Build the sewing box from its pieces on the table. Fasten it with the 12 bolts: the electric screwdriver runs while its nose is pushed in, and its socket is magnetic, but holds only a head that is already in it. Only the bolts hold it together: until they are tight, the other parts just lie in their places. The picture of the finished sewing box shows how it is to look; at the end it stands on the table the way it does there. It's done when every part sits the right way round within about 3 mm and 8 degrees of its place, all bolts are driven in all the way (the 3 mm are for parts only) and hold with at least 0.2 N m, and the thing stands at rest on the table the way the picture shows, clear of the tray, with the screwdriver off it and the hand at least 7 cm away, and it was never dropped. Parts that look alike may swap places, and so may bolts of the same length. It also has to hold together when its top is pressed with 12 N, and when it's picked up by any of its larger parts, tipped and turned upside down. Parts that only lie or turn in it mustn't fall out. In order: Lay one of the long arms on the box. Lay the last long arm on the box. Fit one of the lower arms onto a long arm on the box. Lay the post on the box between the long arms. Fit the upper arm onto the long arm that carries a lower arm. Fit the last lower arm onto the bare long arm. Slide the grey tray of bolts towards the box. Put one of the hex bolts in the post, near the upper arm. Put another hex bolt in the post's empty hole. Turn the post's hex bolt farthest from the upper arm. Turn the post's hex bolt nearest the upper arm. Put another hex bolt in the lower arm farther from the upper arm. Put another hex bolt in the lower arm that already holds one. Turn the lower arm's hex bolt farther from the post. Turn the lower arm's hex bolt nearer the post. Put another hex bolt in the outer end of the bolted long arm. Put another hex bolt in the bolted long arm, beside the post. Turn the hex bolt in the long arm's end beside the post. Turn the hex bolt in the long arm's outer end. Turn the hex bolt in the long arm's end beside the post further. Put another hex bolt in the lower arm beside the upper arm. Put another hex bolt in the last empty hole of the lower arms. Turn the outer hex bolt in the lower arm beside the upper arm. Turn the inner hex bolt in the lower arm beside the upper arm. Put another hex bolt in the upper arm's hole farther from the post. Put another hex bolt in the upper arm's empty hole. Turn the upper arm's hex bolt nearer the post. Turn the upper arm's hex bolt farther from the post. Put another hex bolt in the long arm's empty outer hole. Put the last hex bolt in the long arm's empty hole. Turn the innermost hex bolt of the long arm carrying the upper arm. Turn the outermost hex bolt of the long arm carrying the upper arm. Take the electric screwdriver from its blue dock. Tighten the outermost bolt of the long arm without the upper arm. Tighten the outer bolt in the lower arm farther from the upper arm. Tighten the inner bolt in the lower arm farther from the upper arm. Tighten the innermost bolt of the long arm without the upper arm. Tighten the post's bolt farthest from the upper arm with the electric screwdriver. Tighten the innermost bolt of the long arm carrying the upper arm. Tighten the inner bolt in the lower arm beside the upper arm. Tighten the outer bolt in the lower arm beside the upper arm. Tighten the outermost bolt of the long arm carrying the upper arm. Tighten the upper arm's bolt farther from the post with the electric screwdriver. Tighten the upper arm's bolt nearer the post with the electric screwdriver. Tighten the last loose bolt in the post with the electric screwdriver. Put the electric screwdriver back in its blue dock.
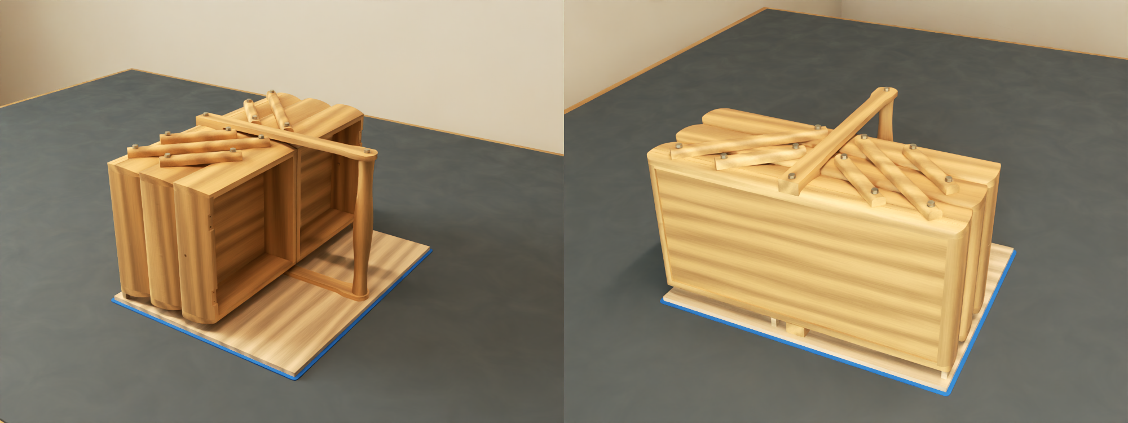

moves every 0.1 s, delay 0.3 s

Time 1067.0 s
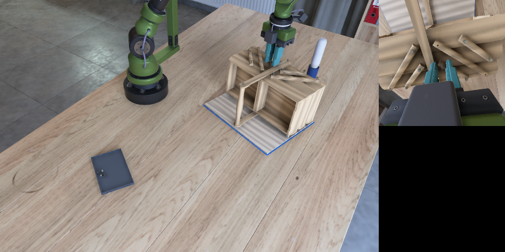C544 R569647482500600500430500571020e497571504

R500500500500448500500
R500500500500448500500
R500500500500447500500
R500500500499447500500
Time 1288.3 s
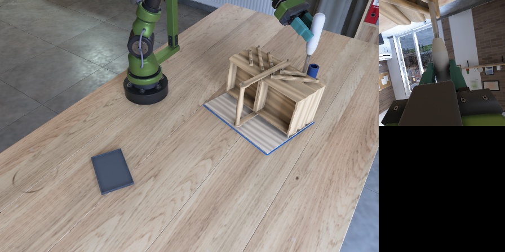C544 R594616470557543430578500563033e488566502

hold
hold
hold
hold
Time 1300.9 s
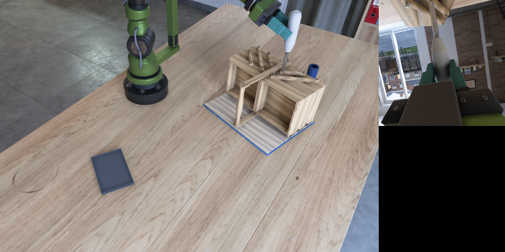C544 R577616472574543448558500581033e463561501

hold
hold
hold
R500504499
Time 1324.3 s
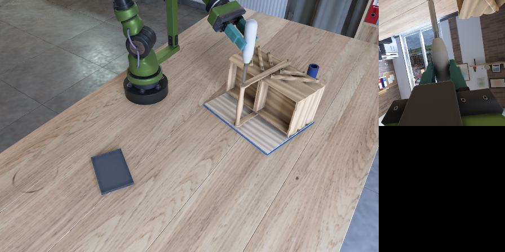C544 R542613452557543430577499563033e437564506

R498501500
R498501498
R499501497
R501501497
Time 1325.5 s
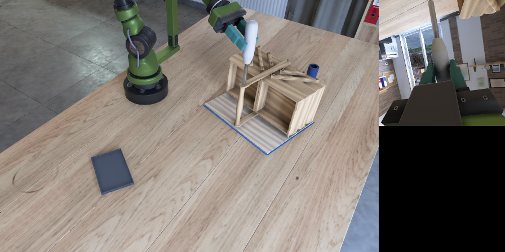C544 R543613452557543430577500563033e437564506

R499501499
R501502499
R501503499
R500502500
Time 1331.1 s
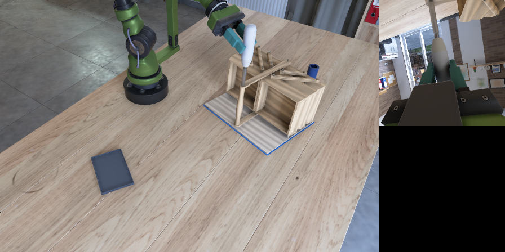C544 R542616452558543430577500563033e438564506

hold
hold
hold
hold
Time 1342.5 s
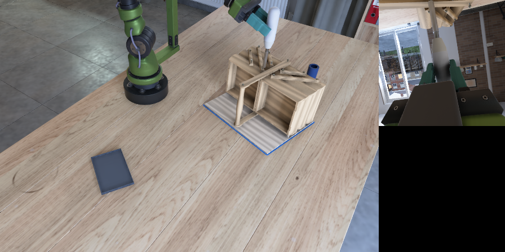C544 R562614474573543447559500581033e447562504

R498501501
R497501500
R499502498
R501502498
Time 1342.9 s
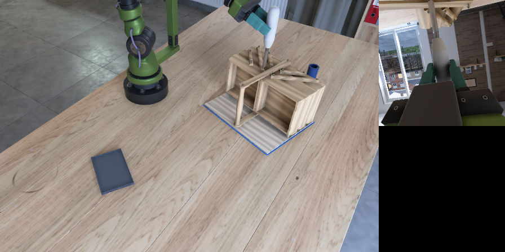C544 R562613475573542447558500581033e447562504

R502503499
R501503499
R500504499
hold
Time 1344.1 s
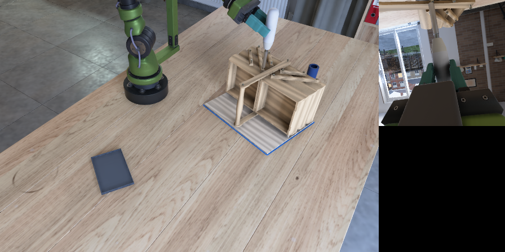C544 R561614474573542447559501581033e447562504

R501504500
hold
hold
hold
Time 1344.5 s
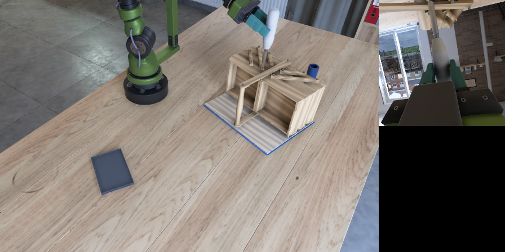C544 R562614475574542447558499581033e447562504

hold
hold
hold
hold
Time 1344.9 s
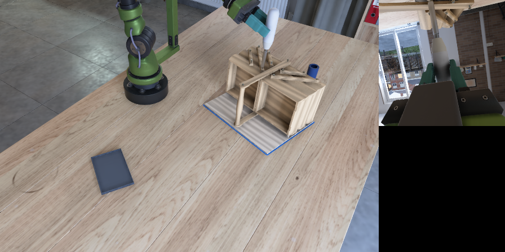C544 R561615475574542447558500581033e447562504

hold
hold
hold
hold
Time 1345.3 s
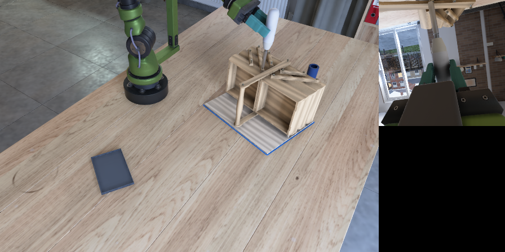C544 R561615474573542447559501581033e447562504

hold
hold
hold
hold
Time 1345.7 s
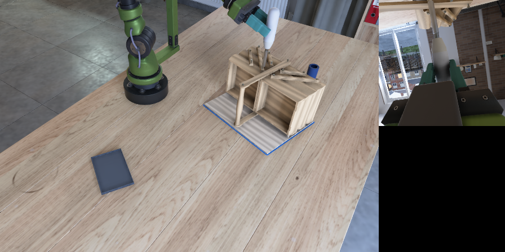C544 R562614474574541447558499581033e447562504

hold
R500505499
hold
hold
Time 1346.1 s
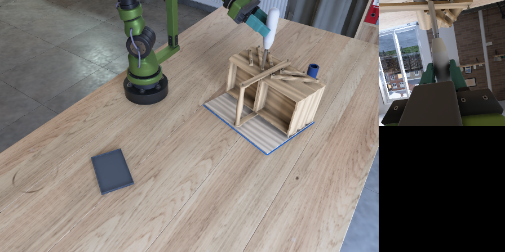C544 R562614475574542448558499581033e447562504

hold
R501505499
hold
hold
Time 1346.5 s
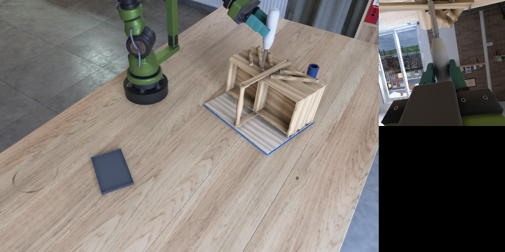C544 R562615475574542447558500581033e447562504

hold
hold
hold
hold
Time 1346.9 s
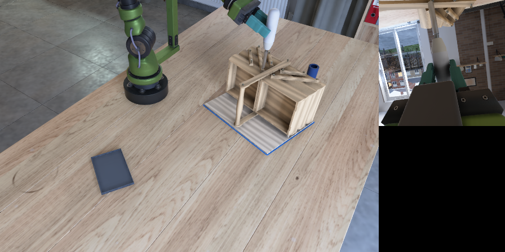C544 R561615474573542446559501581033e447562504

hold
R500503500
hold
hold
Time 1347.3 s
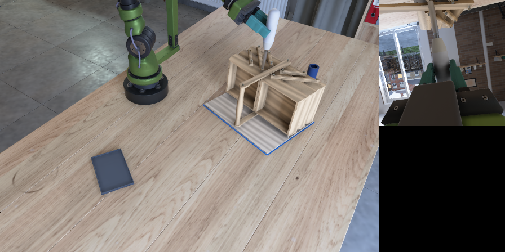C544 R562615474574542447558500581033e447562504

hold
hold
hold
hold
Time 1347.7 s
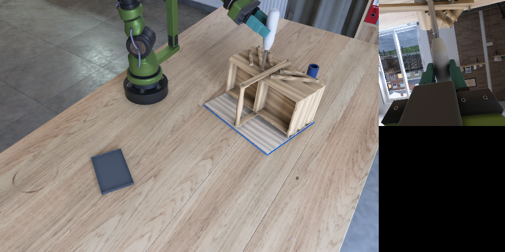C544 R562615474574542447558500581033e447562504

hold
hold
R500503500
R500504500
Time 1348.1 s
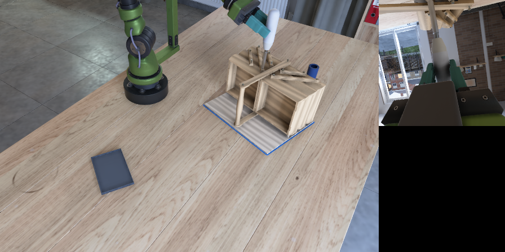C544 R562615474574542447558500581033e447562504

hold
hold
hold
hold
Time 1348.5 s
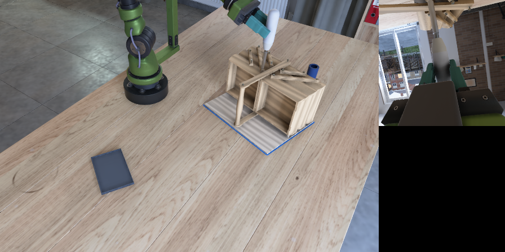C544 R562615474574542447558500581033e447562504

hold
R500504500
hold
R500503499
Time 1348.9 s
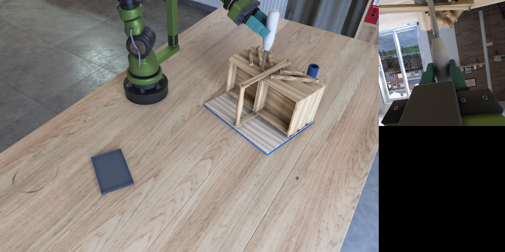C544 R562615474574542447558500581033e447562504

R500503499
hold
R500504500
hold
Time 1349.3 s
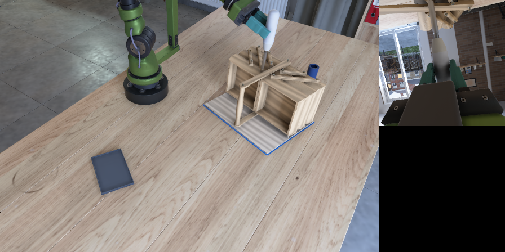C544 R562616474574542447558499581033e447562504

hold
hold
R500504500
hold
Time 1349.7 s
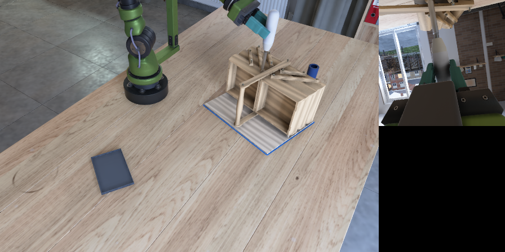C544 R562616474574542447558500581033e447562504

hold
hold
hold
hold
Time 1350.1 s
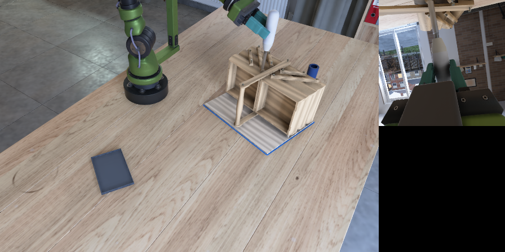C544 R562616474574542447558500581033e448562504

hold
R500504499
hold
hold
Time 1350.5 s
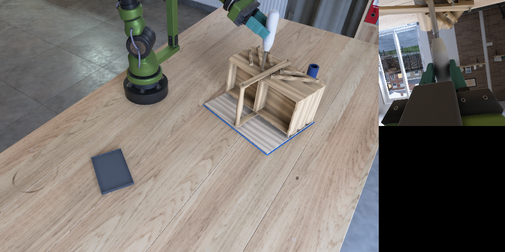C544 R562616474574542447558500581033e448562504

hold
hold
hold
hold
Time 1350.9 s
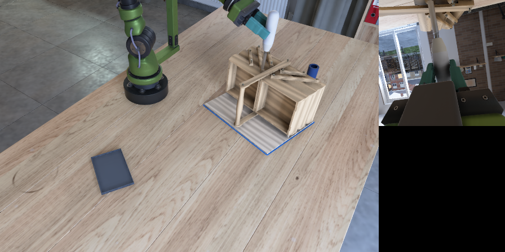C544 R562616474574542448558499581033e448562504

hold
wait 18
R501502500
R501499500
R500493500
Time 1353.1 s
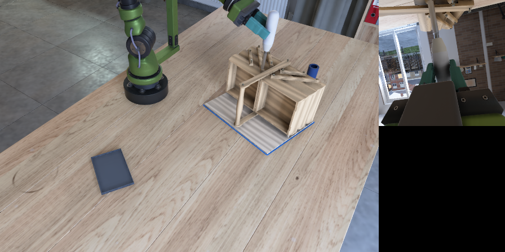C544 R562616474574542447558499581033e448562504

R500485499
R498478503
R490481513499500499500
R483489521498500498500
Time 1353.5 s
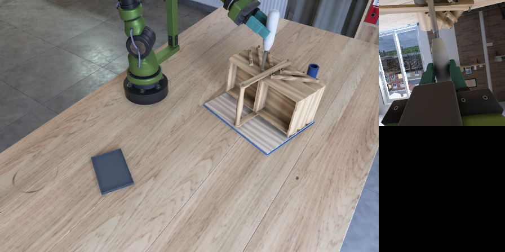C544 R562615474574543447558500581033e447562504

R482497522e482504498
R486502518499500499500
R492505510
R497507504
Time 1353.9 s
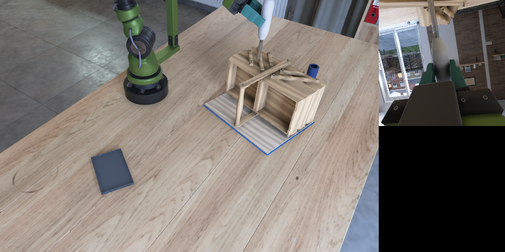C544 R557609480574541447559500581033e441563504

hold
hold
hold
hold
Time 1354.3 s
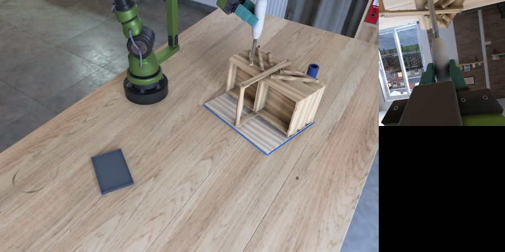C544 R554611484574541447558500581033e438564504

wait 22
R500501500
R500504500
R500505501
R500504501
R500502500
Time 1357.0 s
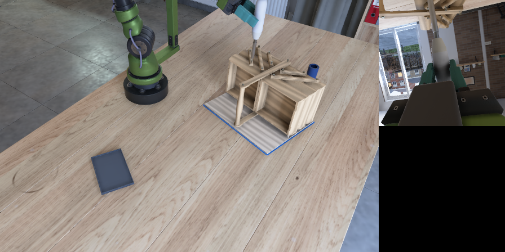C544 R554612484574541447558500581033e438564504

R500502500
R499501501
R498502502
R498502500
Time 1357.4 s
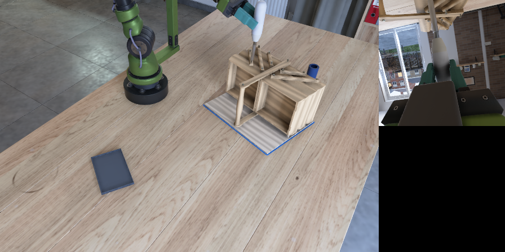C544 R554614484574541447558500581033e439563504

R499502498
R500502497
R501502498
R502502499
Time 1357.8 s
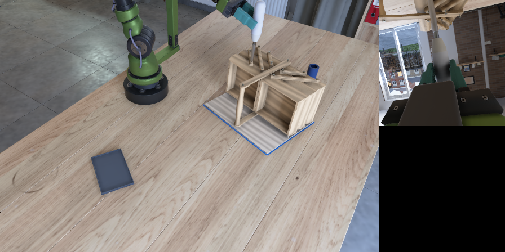C544 R553614485574540447558500581033e439563504

R503501499
R502501501
R501501502
hold
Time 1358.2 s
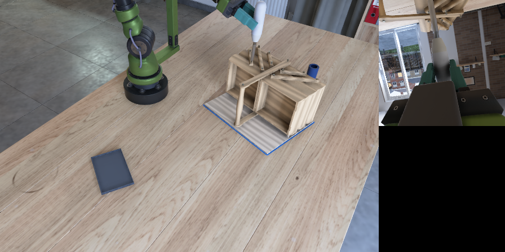C544 R554614484574541447558500581033e439563504

R499501502
R498501501
R497501500
R499502499
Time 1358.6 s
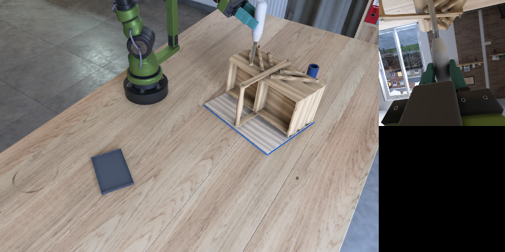C544 R554614485574540446559501581033e440563504

R501502498
R502503499
R501504499
hold
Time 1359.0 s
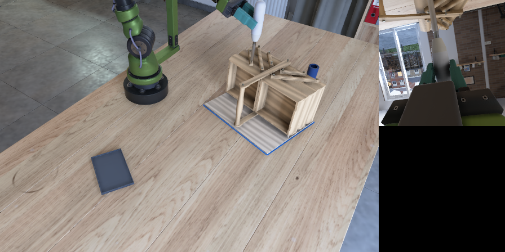C544 R554614485574540446558500581033e439563504

R500504499
R499505500
hold
hold
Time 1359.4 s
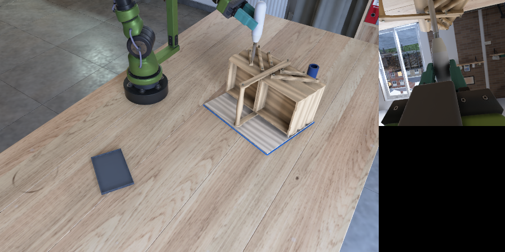C544 R554614484574540446558500581033e439563504

R500504501502499500500
R501505501
hold
hold
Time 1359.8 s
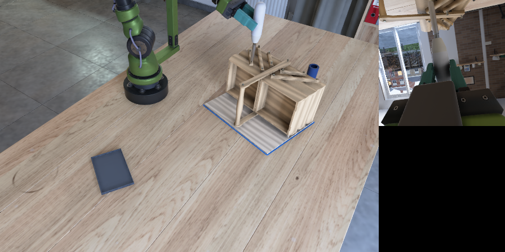C544 R554614484574540446559501581033e439563504

hold
hold
hold
hold
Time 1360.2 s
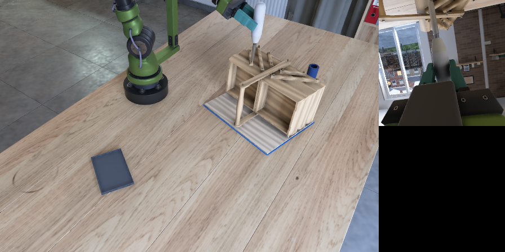C544 R554615484575539446558501581033e439563504

hold
hold
hold
hold
